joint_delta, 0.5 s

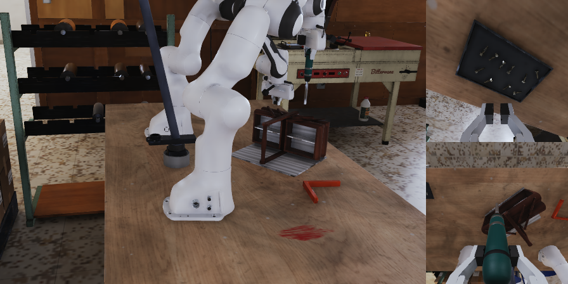R joints 22 29 30 73 -14 81 -129, 563 118 392, 1 0 -100, 0 -100 0, 31. L joints -26 34 3 113 -3 33 7, 623 592 66, 0 -1 -100, -47 88 0, 9. Camera -231 -1581 674, 22 91 -34, 98 -22 3

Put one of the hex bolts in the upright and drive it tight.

R500500500499500501500470 L586487425529570480820501
